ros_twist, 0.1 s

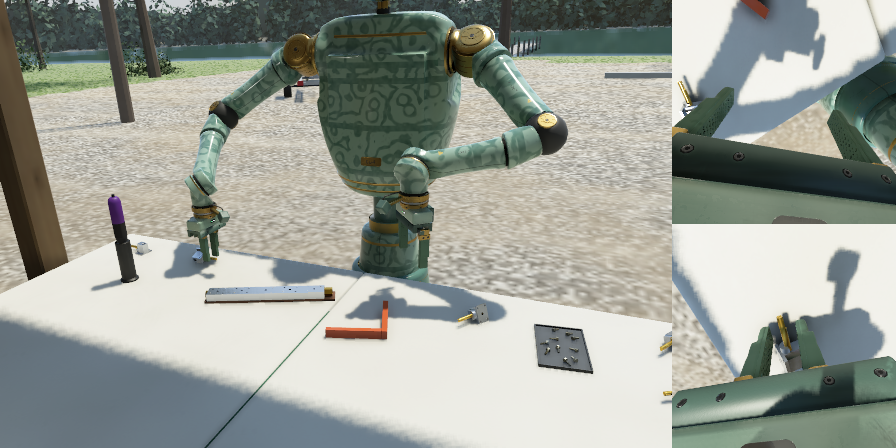R 356 -417 28, 0 0 -100, 100 -3 0, 28. L 332 177 113, -1 -1 -100, -77 -64 1, 110. Base. Camera 1419 505 618, -84 -41 -35, -42 91 -4

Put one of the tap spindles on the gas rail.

right_twist: {linear: {x: 0.000, y: 0.000, z: -0.017}, angular: {x: 0.00, y: 0.00, z: 0.00}}
right_gripper: {position: 0.028}
left_twist: {linear: {x: 0.000, y: 0.000, z: 0.000}, angular: {x: 0.00, y: 0.00, z: 0.00}}
left_gripper: {position: 0.110}
cmd_vel: {linear: {x: 0.000, y: 0.000}, angular: {z: 0.00}}
